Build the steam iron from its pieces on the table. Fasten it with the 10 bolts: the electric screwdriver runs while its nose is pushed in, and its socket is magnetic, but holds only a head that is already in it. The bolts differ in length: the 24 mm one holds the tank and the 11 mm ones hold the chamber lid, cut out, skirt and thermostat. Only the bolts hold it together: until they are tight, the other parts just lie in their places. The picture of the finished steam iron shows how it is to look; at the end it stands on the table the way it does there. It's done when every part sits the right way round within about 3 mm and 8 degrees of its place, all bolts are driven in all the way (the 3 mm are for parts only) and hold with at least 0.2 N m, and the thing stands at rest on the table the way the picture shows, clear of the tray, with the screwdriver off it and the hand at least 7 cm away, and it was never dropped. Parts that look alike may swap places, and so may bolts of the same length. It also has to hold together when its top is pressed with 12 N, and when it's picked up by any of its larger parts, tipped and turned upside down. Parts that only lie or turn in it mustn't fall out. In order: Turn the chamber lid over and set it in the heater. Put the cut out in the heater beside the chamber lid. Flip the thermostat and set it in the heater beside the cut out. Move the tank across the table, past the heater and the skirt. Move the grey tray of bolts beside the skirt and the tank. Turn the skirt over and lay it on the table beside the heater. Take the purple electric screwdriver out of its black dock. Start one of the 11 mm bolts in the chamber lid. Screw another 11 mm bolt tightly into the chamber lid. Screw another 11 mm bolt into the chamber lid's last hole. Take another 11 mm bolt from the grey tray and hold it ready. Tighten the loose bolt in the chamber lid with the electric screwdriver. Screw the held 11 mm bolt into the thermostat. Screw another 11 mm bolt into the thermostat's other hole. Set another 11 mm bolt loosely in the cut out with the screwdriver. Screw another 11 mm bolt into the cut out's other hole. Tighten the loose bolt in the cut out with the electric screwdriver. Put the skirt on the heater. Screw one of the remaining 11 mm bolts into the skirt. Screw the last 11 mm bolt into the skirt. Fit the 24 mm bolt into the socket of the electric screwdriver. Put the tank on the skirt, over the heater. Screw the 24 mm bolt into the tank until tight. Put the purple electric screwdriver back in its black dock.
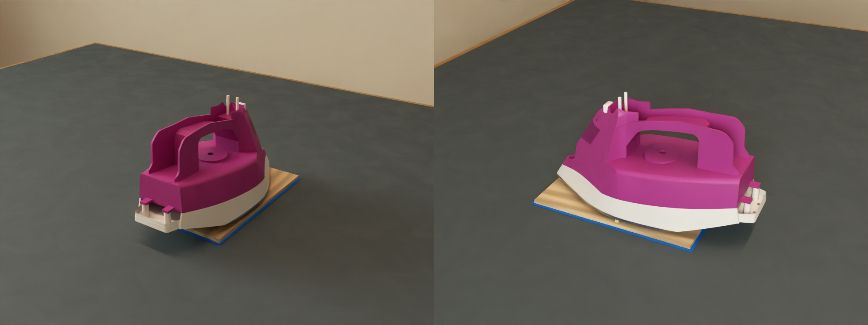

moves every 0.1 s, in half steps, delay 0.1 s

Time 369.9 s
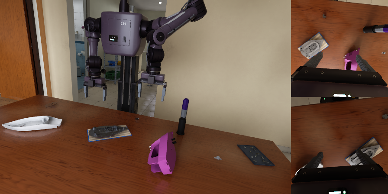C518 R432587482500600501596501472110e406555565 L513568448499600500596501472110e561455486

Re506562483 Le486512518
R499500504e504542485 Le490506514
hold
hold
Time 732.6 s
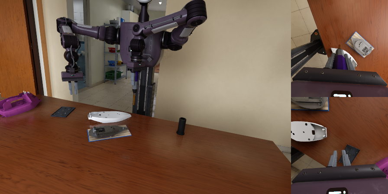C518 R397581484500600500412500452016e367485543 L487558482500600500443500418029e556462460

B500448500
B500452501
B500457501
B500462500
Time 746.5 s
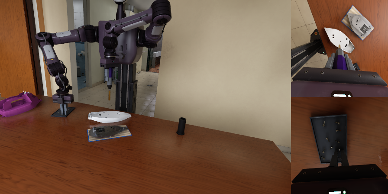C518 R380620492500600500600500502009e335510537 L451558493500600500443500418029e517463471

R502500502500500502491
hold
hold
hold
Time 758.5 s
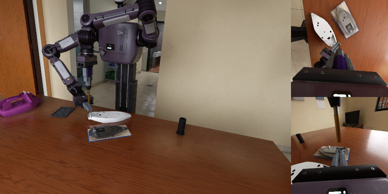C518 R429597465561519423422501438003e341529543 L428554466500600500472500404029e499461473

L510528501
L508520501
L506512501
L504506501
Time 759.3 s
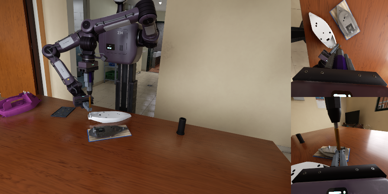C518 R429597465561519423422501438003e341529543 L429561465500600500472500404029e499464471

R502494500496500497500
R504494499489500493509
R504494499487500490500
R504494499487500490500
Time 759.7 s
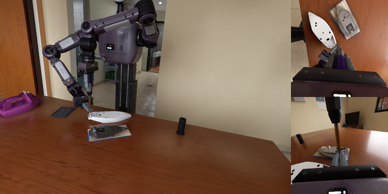C518 R429597465562516423422500437003e342531543 L429562465500600500472500404029e499464471

R502494498487500490500
R504494499486500488500
R504494501489500491500
L503502504
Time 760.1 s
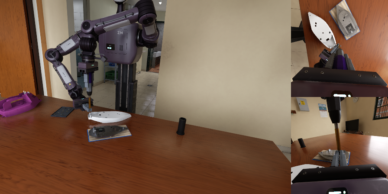C518 R429597464563503422422501437003e346536543 L429562465500600500472500404029e498464471

R502496500
hold
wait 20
L503504504
L504506503
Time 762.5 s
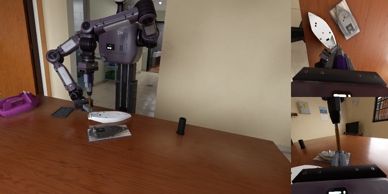C518 R429597464563501422422500437003e346537543 L429562465500600500472500404029e498464471

L504506503
hold
hold
hold
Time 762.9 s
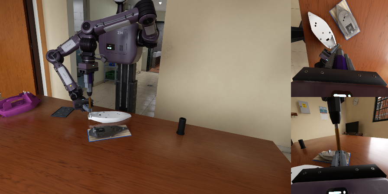C518 R429597464563501422422500437003e346537543 L429563465500600500472500404029e499464471

hold
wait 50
L503500504
L503498504
R502496502498500498515 L502496502
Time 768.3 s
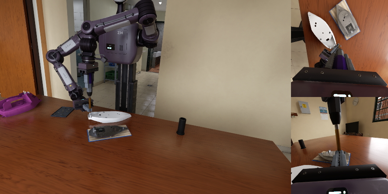C518 R429597464563501422422500437003e346537543 L429563465500600500472500404029e499464471

R502496502498500500512
R502498502500500500500
L503498504
hold
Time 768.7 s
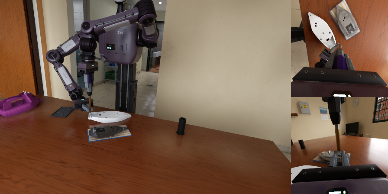C518 R429596464563501422422500437015e346537543 L429562465500600500472500404029e498464471

hold
R499502508
R489506520 L502492502
R480508529 L502488502
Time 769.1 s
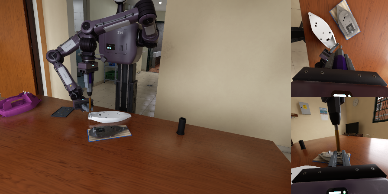C518 R429596465563500422422500437015e346537544 L429562465500600500472500404029e499464471

R482506529 L502486502
R481506525505498505500 L510490499
R475508524516496516500 L527498494
R459514528530492528497 L549506487
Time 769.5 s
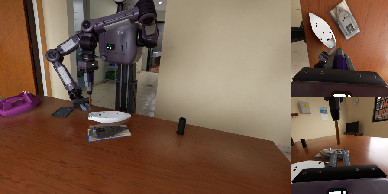C518 R425598470563502423423500437015e343536547 L430561465500600500472500404029e499464471

R445518540544486541496e435398539 L572510480
R432520551553484549509 L588512476e570500499
R423522561556482555500 L595516473
R418522564556480559497 L599516473
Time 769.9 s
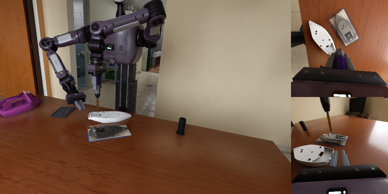C518 R413602478563542435428499430011e331515555 L444563461500600500472500404029e512464470

R414522564557480563500 L601518472e576508510
R410520565555482567500e497460480 L593520473
R404518563551482568497 L576528478
R407516559547482564500 L552532485e534530499
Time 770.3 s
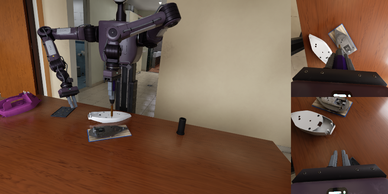C518 R394607492539587469439499421014e327500559 L465568454499600500472500404029e530466472

R422520549540484555504e523496414 L523532493
R444528534528490543500 L506524499
R472530520513496522500 L501510504
R493524507505498507500
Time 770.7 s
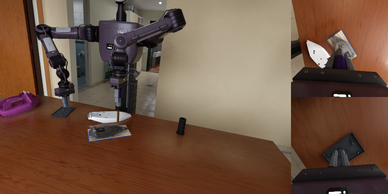C518 R378612502503600498448500414011e330499545 L471575452500600500472500404029e534471472

R501512504502500502496 L501496504
R502502502500500500500
R502498500498500500506
hold
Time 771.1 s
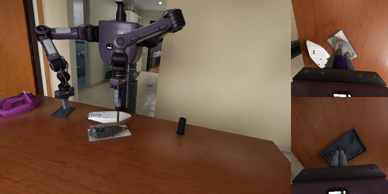C518 R377615503500600501449500414003e332501542 L471576452500600500472500404029e534471472

R500498502500500500500
hold
hold
hold
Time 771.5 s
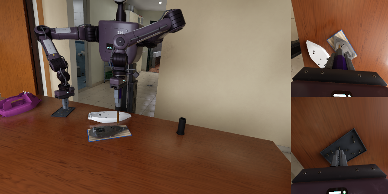C518 R376615503500600500449500414008e332500542 L471576452500600500472500404029e534471472

hold
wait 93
R502502502 L500498502
R502512502 L500508502
R502522500 L500516502
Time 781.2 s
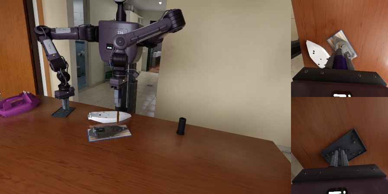C518 R377615503500600500449500414008e332501542 L471576452500600500472500404029e534471472

R500522502 L500516502
R500516502500500500492 L500510502
L500504502
R503502504 L500502502
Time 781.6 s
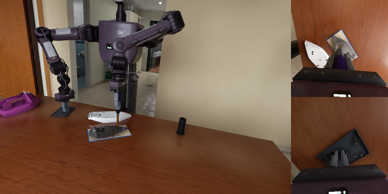C518 R377620503500600500449500414008e333503541 L471580452500600500472500404029e533473471

L500502502
L500502502
R500500502
hold
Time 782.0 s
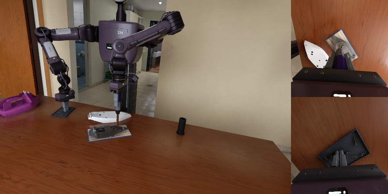C518 R377620503500600500449500414002e333503541 L471581452500600500472500404029e533474471

hold
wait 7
R500494502 L502498502
R500484502 L502500502
R502476502 L502502502
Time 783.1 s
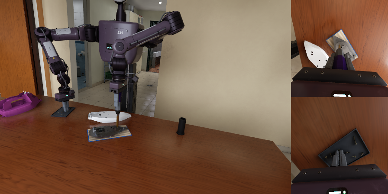C518 R376619503500600500449500414002e333503541 L471581452500600500472500404029e533474471

R502474502
R500474502 L501500504
R500476500 L501502504
R500484500
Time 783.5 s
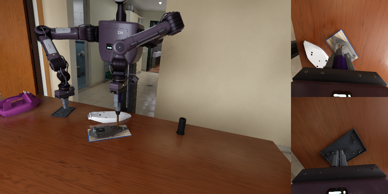C518 R377614503500600500449500414002e331501543 L471582452500600500472500404029e533474470

hold
hold
hold
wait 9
R502484502
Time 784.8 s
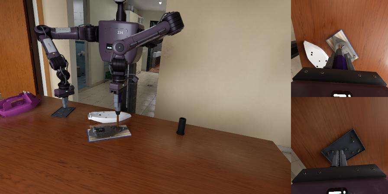C518 R377613503500600500449500414002e331500543 L471582452500600500472500404029e533474470

R502464502 L502502502
R517450492493502491500 L502504502
R539446479485506478500 L502506502
R564460463475512463500
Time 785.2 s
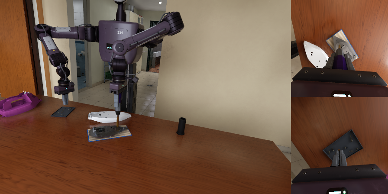C518 R378606502503600498448500414002e330497547 L471582452500600500472500404029e533474470

R584480446465516450500 L500506502
R591490439458516445500e492520547
R590490437456516443500
R588488438454518444500 L502504500
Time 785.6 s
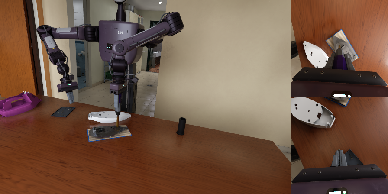C518 R394601492533590473439499421002e327499558 L471582452500600500472500404029e532475470

R586486436450520446500
R585484438449518448500
R583484440447518451500
R577486445452518456500
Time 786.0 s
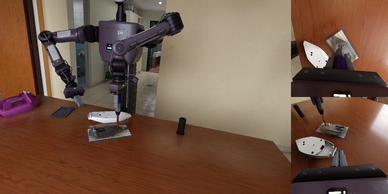C518 R413598478558556441429500430002e329510557 L471582452500600500472500404029e532475470

R568490452461514463500e554594448
R552494463475510477500
R533502475489504491500
R518504485
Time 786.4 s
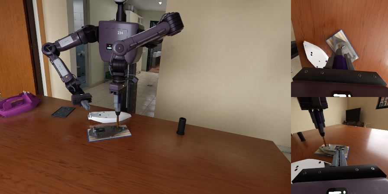C518 R427596467562521424422500437002e339528547 L471582452500600500472500404029e532475470

hold
hold
hold
hold
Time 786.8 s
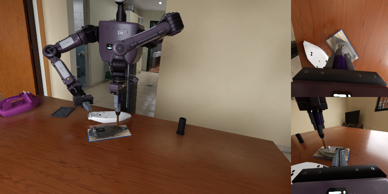C518 R429596464561519423422500437002e340530546 L471582452500600500472500404029e532475470

hold
hold
hold
hold
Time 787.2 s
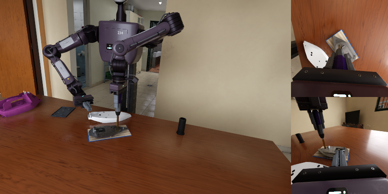C518 R429596465561520424422500437002e340530546 L471582452500600500472500404029e532475470

hold
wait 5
L502498502
L502490502
L500478502
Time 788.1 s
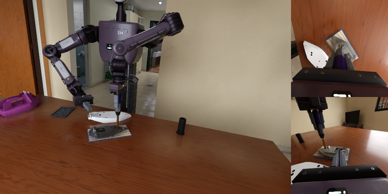C518 R429596465561520424422500437002e340530546 L471582452500600500472500404029e533475470

L494458503
L479448511
L448448521
L421450529
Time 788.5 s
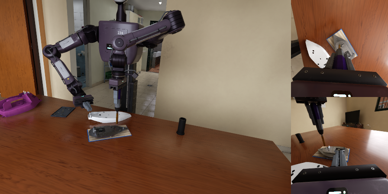C518 R429596464561520424422500437002e340530546 L469575453499600500472500404029e533472471

L407450531
L405450531e419476495
L408450533
L409452530
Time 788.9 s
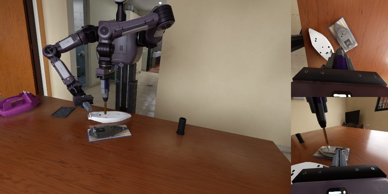C518 R429596464561520424422500437002e340530546 L450565459500600500472500404029e518467470

L419456529
L432464523
L454474516e453484510
L473482510e469480512
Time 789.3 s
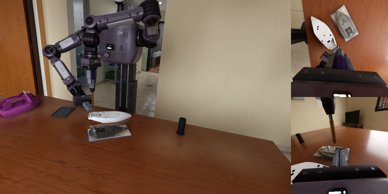C518 R429596465561519424422500437002e340530546 L432556465500600500472500404029e503464471

L491490505
hold
hold
hold
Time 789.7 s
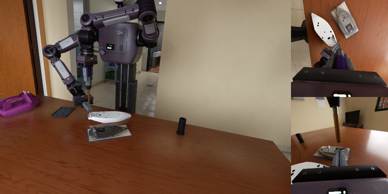C518 R429596465561519424422500437002e340530546 L428554466500600500472500404029e499461472

hold
R500498502500500500509
hold
hold
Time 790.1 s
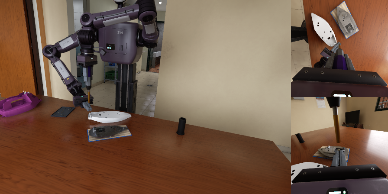C518 R429596465561519424422500437002e340530546 L428554466500600500472500404029e499461472

hold
R502500502500500500509
hold
R502498502500500500509
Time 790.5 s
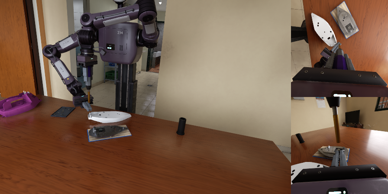C518 R429596465562519424422500437003e340530546 L428554466500600500472500404029e499461472

hold
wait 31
L504506499
L506520499
L508526497
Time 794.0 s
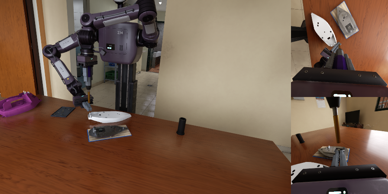C518 R429596465562519424422500437003e340530546 L428555466500600500472500404029e499462472

L508520497
L506512499
L504508501
L504506503
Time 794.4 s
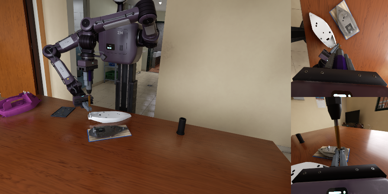C518 R429596464562520424422501437003e340530546 L429560465500600500472500404029e499464471

L504504503
L502504502
L502504502
R504496501496500497500 L502504502
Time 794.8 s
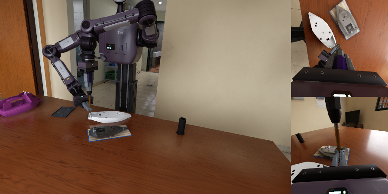C518 R429596465561520424422500437003e340530546 L429561465500600500472500404029e499465470

R504494501489502491500
R504494499485502490509
R504494499485500490500
R504494499487500490500
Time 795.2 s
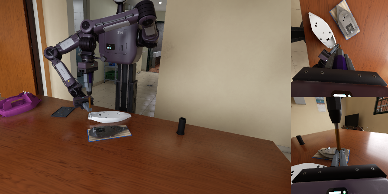C518 R429597465562513422422500438003e342534546 L429562465500600500472501404029e499466470

R504494499486500488500
R504494499489500491500
hold
R502496502
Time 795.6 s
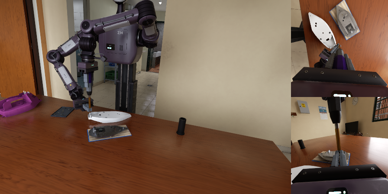C518 R430596464562501422422500438003e346538546 L429562465500600500472500404029e499466470

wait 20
L502502502
L502506502
R502496502498500498500 L502508502
hold
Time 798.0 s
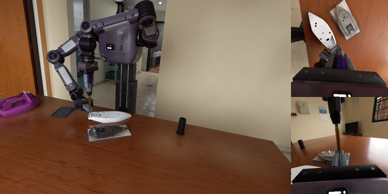C518 R429597464562501422422500438003e346538546 L429562465500600500472500404029e499466470

hold
hold
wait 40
L503500504
R502496502500500500514 L502496502
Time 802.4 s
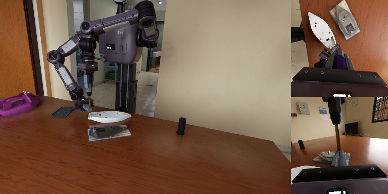C518 R429597464562500422422500438003e346539546 L429562465500600500472500404029e499466470

R502496502500500500512 L502496502
hold
hold
hold
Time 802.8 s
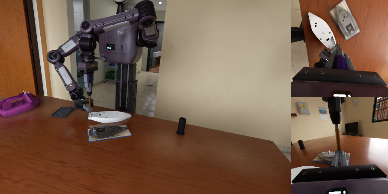C518 R429596464562501422422501438011e346539546 L429562465500600500472500404029e499466470

hold
R501502504
R492504515 L502492502
R481506527 L502488502
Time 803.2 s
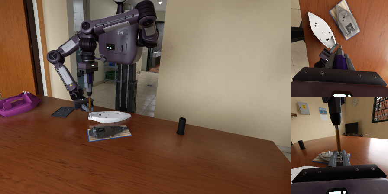C518 R429596465562500422422501438015e346539546 L429562465500600500472500404029e499466470

R480506529 L503486504
R483506526502500500500 L504488501
R481506523517502494500 L519496489e510494501
R477508523539506487497 L539506475
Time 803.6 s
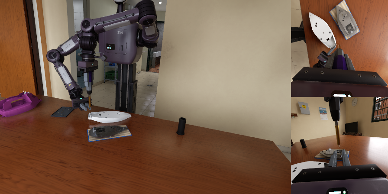C518 R425598470562502421421503438015e344537550 L429560465500600500472500404029e499465470

R468512529562510482509 L561514459
R461516538581514475500 L578522449
R454516545589524474500e453420541 L587524442e560508496
R452516549590532476500 L589522442
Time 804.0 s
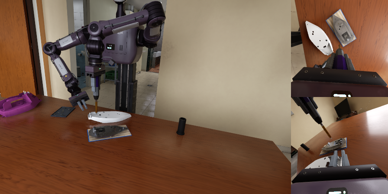C518 R416601477557532424420543458012e335526558 L443565455500600500472500404029e509466469

R448516551590540476500 L580524447
R446516552586548480497 L565532457
R446514552583554485500 L539534475
R446514552579560489500 L515532490
